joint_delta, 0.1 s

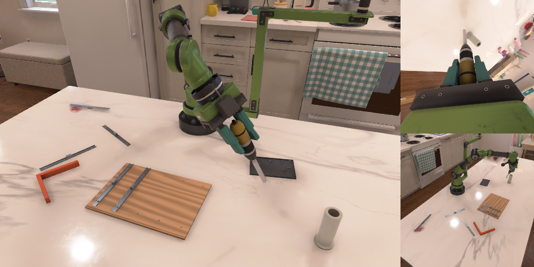R joints 4 36 37 64 -11 85 -52, 471 270 280, -4 60 -80, -74 52 43, 35. Camera 988 351 632, -79 -28 -54, -33 95 -1

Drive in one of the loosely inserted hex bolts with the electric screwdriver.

R638470533595622457447490
